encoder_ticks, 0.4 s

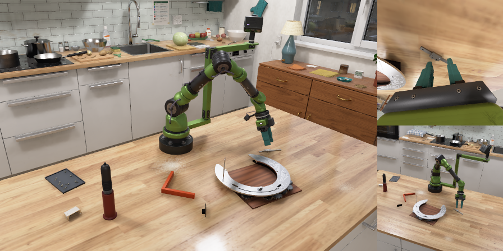R joints -20 38 47 112 -83 51 74, 288 353 50, 36 11 -93, -40 92 -5, 36. Camera 1101 -796 747, -71 56 -42, 61 79 3
1819,2478,2580,3328,1104,2628,2892,36

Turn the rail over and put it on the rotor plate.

1904,2555,2659,3230,1229,2720,2415,36
